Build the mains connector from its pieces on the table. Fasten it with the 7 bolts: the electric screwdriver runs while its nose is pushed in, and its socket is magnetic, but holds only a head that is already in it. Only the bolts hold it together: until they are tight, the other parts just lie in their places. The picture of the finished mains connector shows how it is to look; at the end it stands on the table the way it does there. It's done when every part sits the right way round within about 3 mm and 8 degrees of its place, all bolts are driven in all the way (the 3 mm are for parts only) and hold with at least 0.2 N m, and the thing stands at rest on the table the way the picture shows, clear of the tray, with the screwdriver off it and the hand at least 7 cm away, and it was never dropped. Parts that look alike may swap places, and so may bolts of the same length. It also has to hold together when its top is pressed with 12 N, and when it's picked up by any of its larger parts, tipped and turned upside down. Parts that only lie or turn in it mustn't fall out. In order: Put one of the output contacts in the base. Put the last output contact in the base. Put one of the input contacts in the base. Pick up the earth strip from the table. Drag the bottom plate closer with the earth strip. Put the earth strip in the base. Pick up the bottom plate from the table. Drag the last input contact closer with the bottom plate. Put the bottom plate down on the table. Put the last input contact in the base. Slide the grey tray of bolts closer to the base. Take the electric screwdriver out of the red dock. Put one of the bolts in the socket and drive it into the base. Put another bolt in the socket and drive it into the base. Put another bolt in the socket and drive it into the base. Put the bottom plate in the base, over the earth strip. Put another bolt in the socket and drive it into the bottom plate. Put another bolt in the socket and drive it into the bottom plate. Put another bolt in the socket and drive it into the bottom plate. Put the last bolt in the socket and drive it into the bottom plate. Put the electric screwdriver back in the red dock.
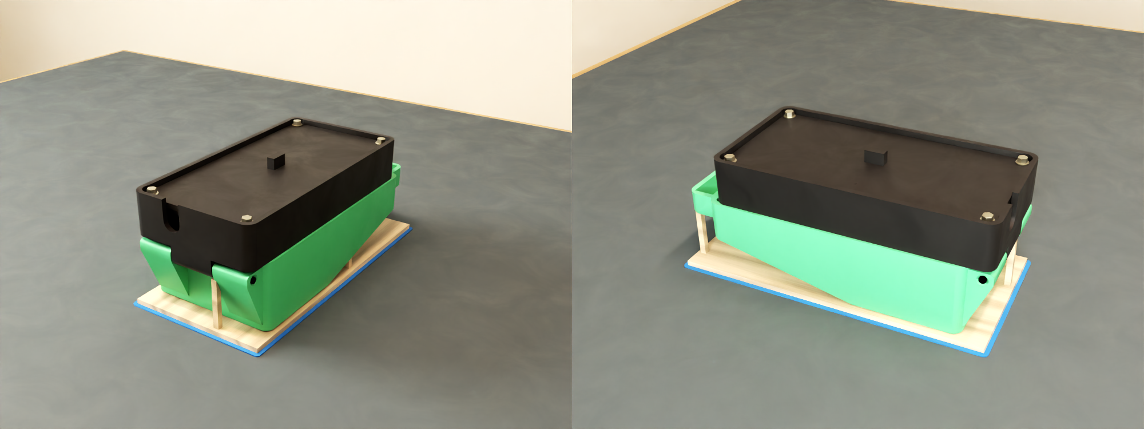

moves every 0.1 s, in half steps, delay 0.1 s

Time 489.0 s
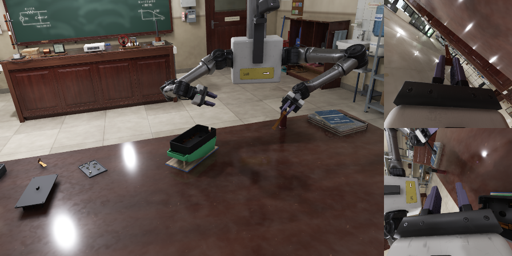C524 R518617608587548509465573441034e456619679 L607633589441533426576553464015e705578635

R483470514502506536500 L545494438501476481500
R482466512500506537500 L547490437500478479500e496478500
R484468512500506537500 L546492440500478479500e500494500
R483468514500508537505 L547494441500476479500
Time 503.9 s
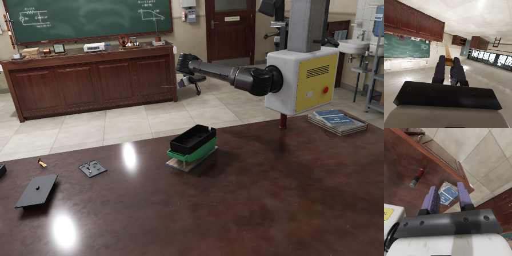C524 R637590739500600499549501587039e708580722 L471626722431543558436500423015e486574623

L497498499
hold
hold
hold
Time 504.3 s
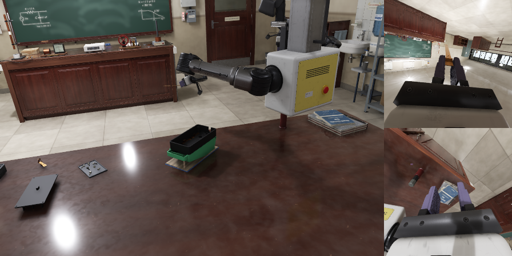C524 R638590738500600499550501587039e709580722 L473626723431544558435500424015e486574623

hold
hold
hold
hold
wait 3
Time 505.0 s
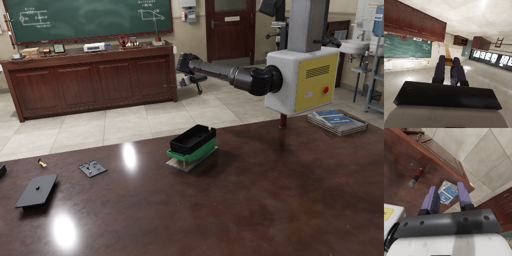C524 R638590738500600499549501587039e709580722 L472626723431543558435500424015e486574623

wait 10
L494500490500498500500
L488500475500496500500
L476498449501494502500
L464496424501490502500
L456496410501488502500
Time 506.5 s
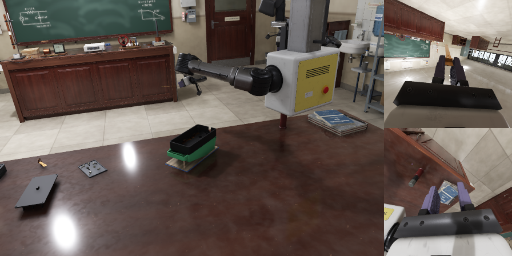C524 R638590738500600499550500587039e709580722 L470626718430543557437500422015e484574619

L453498405499486503500e467516416
L454498402499486503500
L455500399501484502500
L454498402501486502500
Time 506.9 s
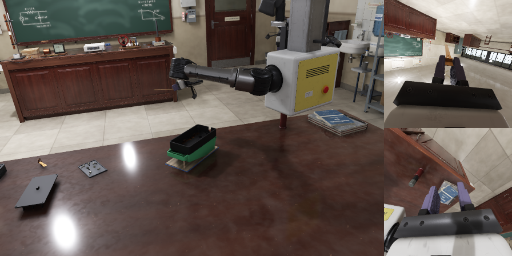C524 R638590738500600499549501587039e709579722 L461625698424542550445499417015e477576601

L452498403499486503500
L452498403499486503500e489528407
L454498402499486503500
L453498400501486502500
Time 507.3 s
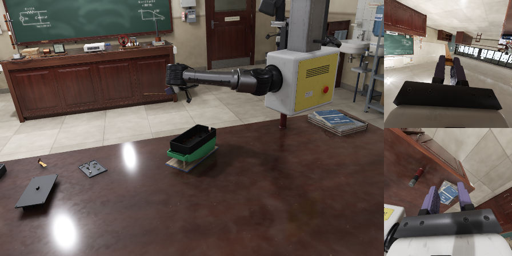C524 R638590738500600499549501587039e709579722 L450625674418540541455498411015e474581576

L454498402501486502500
L453498400499484503500
L453498400499484503500
L452498401501486502500
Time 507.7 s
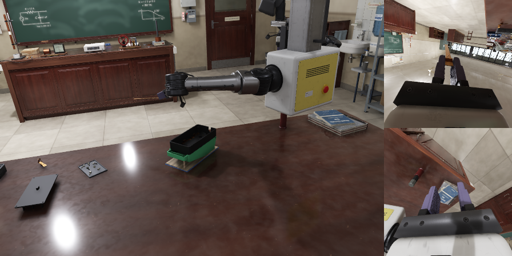C524 R638590738500600499549501587039e709579722 L441624655414539533464498407015e475584562

L453498400501486502500
L456498401499486503500
L456498401499486503500
L455496399501486502500e536532425
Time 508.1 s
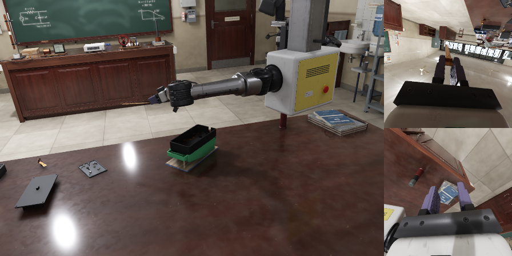C524 R638590738500600499549501587039e709579722 L430624631410538522475497403015e482590540

L454496397501486502500
L455496399499486503500
L453496400499486503500e538526445
L454498402501486502500
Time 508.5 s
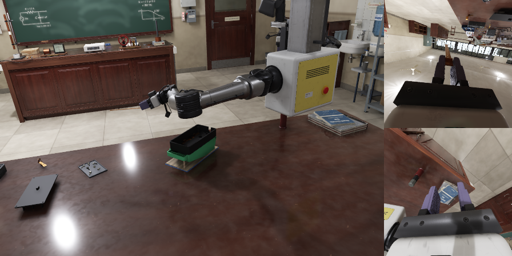C524 R638590738500600499550501587039e709580722 L421623612408537514484497401015e488595529

L456498401502484503500
L456498401499484503500e535522460
L456496401499486503500
L456498401501486502500
